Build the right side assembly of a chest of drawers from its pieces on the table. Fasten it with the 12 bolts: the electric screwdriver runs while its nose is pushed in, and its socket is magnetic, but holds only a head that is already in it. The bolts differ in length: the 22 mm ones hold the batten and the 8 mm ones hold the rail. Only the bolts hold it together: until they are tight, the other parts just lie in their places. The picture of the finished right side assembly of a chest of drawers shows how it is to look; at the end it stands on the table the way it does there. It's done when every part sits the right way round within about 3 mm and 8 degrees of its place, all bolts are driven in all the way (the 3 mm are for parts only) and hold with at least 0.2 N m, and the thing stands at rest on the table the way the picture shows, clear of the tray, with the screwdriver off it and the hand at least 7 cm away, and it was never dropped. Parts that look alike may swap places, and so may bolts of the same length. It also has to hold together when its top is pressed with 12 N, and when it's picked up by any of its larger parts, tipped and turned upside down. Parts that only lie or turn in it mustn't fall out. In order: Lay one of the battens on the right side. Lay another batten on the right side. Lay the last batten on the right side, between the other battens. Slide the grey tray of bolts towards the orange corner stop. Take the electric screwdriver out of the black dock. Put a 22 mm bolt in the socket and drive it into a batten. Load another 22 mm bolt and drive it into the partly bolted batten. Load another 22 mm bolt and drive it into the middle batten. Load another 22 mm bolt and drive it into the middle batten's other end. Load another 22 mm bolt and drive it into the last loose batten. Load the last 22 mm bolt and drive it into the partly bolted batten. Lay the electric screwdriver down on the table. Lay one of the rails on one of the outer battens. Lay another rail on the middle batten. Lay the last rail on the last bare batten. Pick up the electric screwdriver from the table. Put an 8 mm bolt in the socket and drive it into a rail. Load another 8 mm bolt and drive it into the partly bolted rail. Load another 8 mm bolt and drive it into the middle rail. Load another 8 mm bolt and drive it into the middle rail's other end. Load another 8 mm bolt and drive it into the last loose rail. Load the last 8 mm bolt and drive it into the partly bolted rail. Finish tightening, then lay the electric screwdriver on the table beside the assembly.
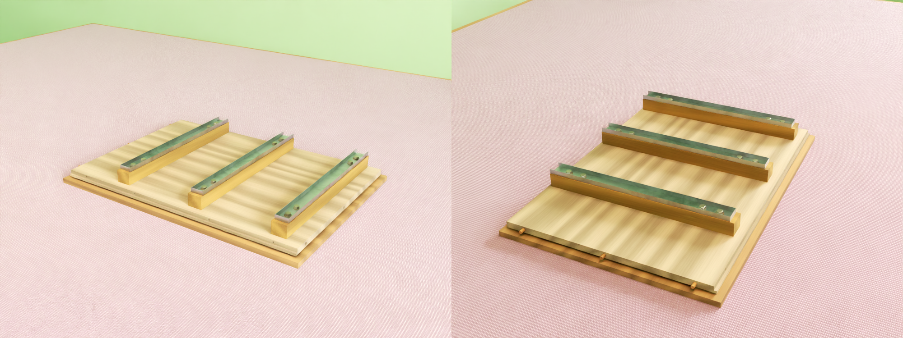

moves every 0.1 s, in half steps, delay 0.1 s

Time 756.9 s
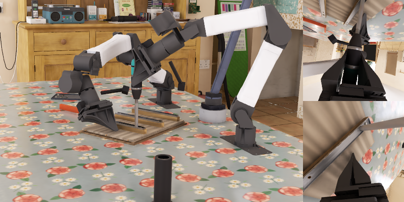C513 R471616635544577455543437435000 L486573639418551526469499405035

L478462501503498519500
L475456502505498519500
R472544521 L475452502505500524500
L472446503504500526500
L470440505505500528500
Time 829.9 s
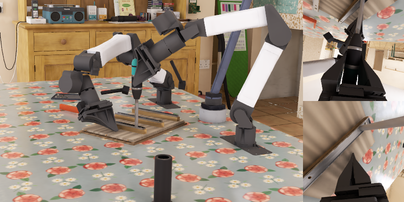C513 R471616635544578455542438434000 L486573639414550512486500401035

L456412507
L456412507
L456412507509498541500
hold
hold
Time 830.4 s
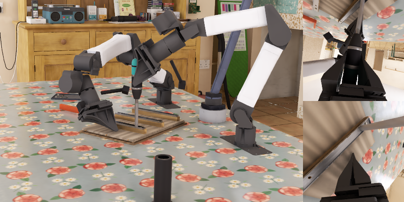C513 R471616635544578455542438434000 L486573639414550512486500401035

hold
hold
hold
hold
hold
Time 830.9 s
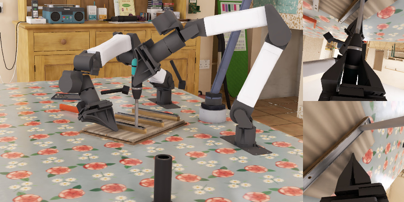C513 R471616635544578455542438434000 L486573639414550512486500401035

hold
hold
hold
hold
hold
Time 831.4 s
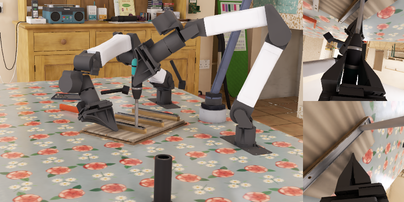C513 R471616635544578455542438434000 L486573639414550512486500401035

hold
hold
hold
hold
hold
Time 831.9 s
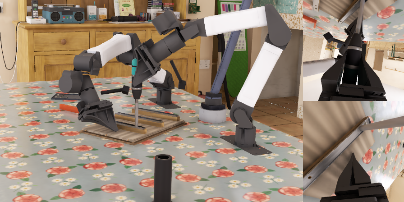C513 R471616635544578455542438434000 L486573639414550512486500401035

hold
hold
hold
hold
hold
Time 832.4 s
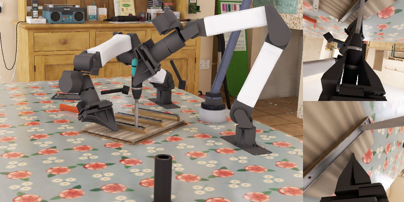C513 R471616635544578455542438434000 L486573639414550512486500401035

hold
hold
hold
hold
hold
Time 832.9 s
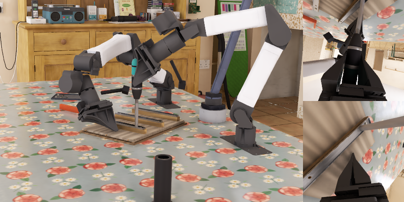C513 R471616635544578455542438434000 L486573639414550512486500401035

hold
hold
hold
hold
hold
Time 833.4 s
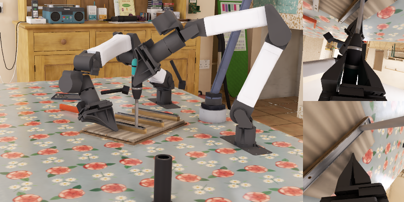C513 R471616635544578455542438434000 L486573639414550512486500401035

hold
hold
hold
hold
hold
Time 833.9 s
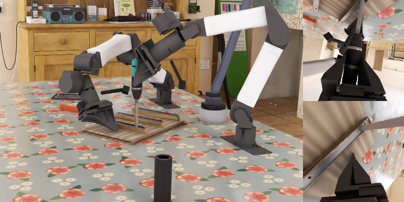C513 R471616635544578455542438434000 L486573639414550512486500401035

hold
hold
hold
hold
hold
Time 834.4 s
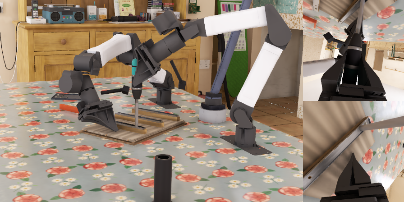C513 R471616635544578455542438434000 L486573639414550512486500401035

hold
hold
hold
hold
hold
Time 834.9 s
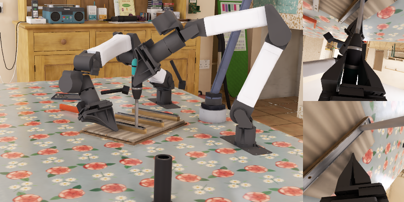C513 R471616635544578455542438434000 L486573639414550512486500401035

hold
hold
hold
hold
L457414510508498538500
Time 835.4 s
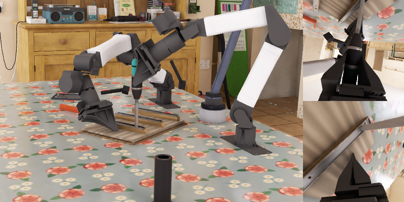C513 R471616635544578455542438434000 L486573639414550512486500401035

L456418512507498535500
L452420510506496533500
L449422509506498531500
L446422505510498528500
L445424501512498529500
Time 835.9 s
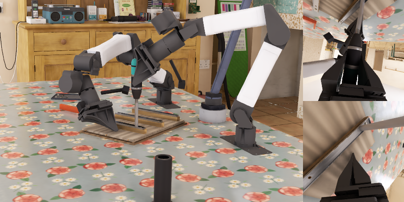C513 R471616635544578455542438434000 L485573639415551511486499401035

L450422500515500532500
L457420499517502536500
L463416500518502540500
L469414502518502545500
R468556530521498526500 L473412506516502550500
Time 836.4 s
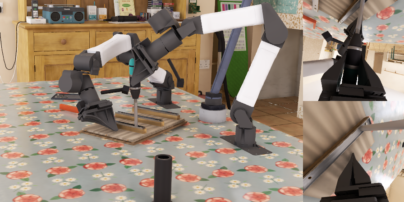C513 R471616635544578455542438434000 L484572637416553512487502401035

L474412511513500551500
L472410514511498550500
L471408516509496550500
L466408518507494549500
L464408519506492546500
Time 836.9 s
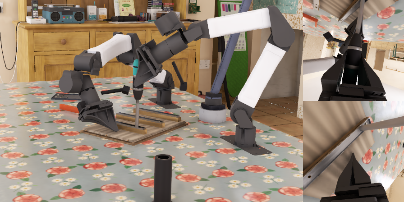C513 R471616635544578455542438434000 L487573637413547514485502401035

L459410520504492543500
L455412520503492538500
L449414517501494533500
L445418516502496531500
L442420514502498527500
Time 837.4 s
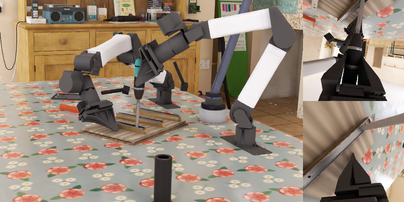C513 R471616635544578455542438434000 L487573639412547510488498401035

L441422512504500526500
L440422507506502527500
L442424504510504528500
L445424501512506529500
L450422500515506532500
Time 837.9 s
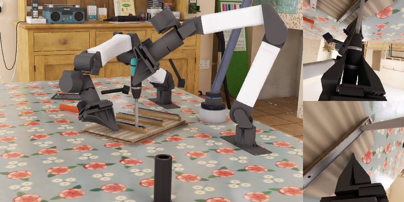C513 R471616635544578455542438434000 L485573639415553508489498401035

L455420505515506537500
L460418507515504541500
L465416511514504545500
L466416514513502547500
L465416516509500545500
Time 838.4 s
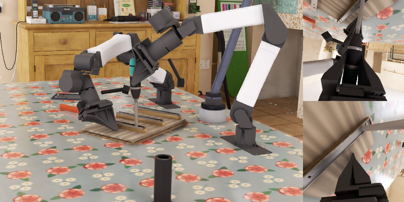C513 R471616635544578455542438434000 L485572637416553511488501401035

L462416518
L459414515508498543500
hold
hold
hold
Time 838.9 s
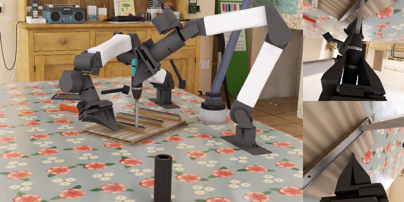C513 R471616635544578455542438434000 L486573638414550511487500401035

hold
hold
hold
hold
hold
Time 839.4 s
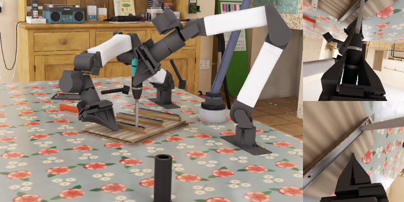C513 R471616635544578455542438434000 L486573638414550511487500401035

hold
hold
hold
hold
hold
